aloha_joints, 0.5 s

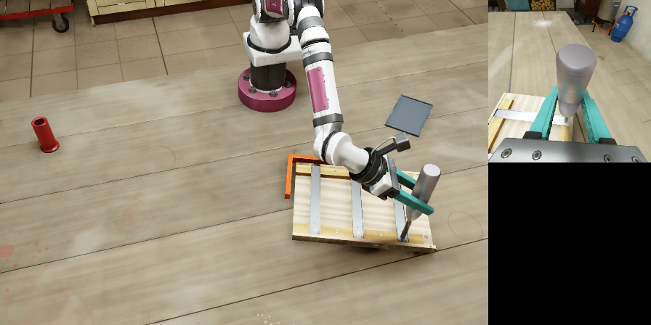R joints 5 56 69 48 71 46, 578 146 915, 28 78 -56, 94 -34 0, 36. Camera 1045 -352 1668, -65 18 -74, 26 97 0
[0.084, 0.986, 1.204, 0.835, 1.232, 0.798, 0.45]

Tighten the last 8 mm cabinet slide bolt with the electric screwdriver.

[0.084, 0.972, 1.207, 0.829, 1.236, 0.808, 0.00]
